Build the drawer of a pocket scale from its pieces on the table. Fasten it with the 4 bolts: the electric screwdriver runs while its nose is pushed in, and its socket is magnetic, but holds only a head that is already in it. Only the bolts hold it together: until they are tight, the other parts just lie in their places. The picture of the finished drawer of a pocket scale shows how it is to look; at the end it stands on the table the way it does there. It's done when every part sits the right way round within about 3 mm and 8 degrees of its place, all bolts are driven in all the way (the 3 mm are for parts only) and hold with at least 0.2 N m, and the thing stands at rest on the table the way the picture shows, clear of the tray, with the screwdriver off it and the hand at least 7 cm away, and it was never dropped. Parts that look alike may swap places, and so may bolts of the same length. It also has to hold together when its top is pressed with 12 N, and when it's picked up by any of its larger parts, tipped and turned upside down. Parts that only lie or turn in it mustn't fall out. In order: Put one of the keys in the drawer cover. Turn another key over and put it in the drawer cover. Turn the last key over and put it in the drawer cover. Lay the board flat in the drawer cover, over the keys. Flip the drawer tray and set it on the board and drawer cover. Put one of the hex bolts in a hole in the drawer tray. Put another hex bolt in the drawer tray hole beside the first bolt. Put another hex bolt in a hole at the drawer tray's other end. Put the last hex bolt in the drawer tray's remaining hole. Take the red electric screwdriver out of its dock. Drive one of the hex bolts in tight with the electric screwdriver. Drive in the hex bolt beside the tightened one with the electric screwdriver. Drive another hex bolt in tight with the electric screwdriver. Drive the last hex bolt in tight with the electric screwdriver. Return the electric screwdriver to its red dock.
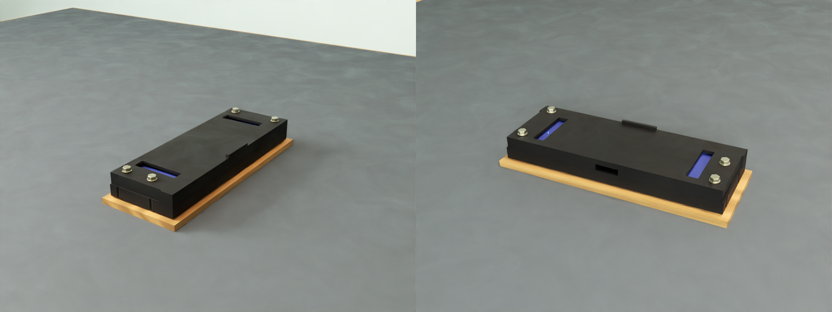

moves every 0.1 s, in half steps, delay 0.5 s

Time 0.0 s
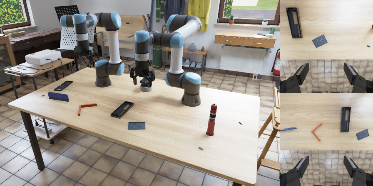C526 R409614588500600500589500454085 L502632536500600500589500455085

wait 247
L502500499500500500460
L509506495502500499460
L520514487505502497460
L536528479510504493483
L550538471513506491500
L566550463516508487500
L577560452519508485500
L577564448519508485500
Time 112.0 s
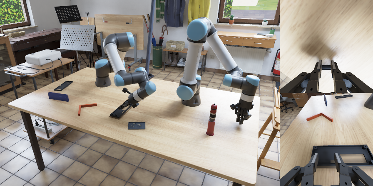C526 R463691582429564530544506590043 L658703548493600498476500597023

L497504499506500477500
L497504499505502484500
L499504498502502490500
L500502500500500496500
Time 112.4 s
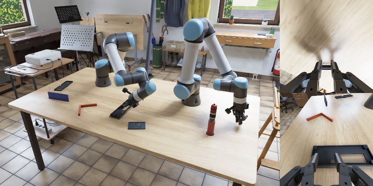C526 R463691582429564530544506590043 L657703548518598505476500597023

L500502500500500500517
hold
hold
hold
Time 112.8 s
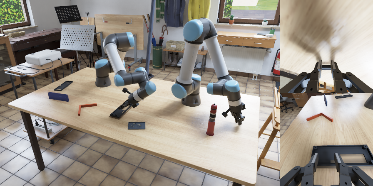C526 R463691582429564530544506590043 L657704547534594508476500597023

L500498500
L502494499
L502490499500500504500
L503488501498500513500
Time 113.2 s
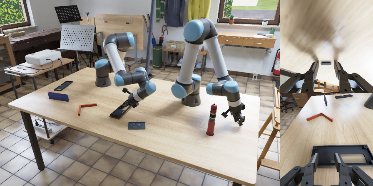C526 R463691582429564530544506590043 L657704547534594508476500597040

L503488501496500518500
L501490502494500523500
L499492503494500531500
L500494500491500534500
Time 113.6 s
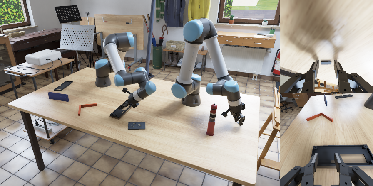C526 R463691582429564530544506590043 L657703547533594508476500597040

L502496499492500536500
L504496500492500536500
L503496501492498536500
L504496503490498537500
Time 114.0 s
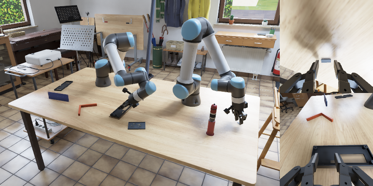C526 R463691582429564530544506590043 L657701548516599504476500597040

L504496503490500537500
L504496503492500536500
L503496501492500536500
L503496501491500534500
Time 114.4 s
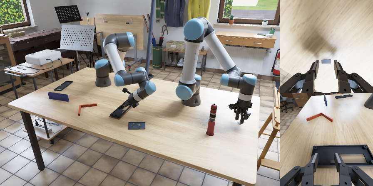C526 R463691582429564530544506590043 L658700548490599498476499597040

L503496501491500534500
L503496501494500531500
L503498501495500525500
L502498499495500516500
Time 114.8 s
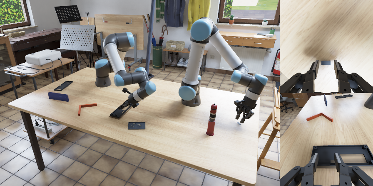C526 R463691582429564530544506590043 L658699548467594492476500597040

L502498499497500511500
hold
hold
hold
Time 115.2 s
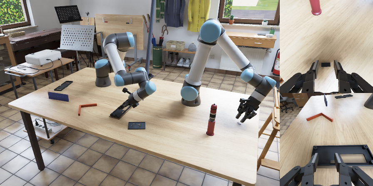C526 R463691582429564530544506590043 L659698548447584487476500597040

hold
hold
hold
hold
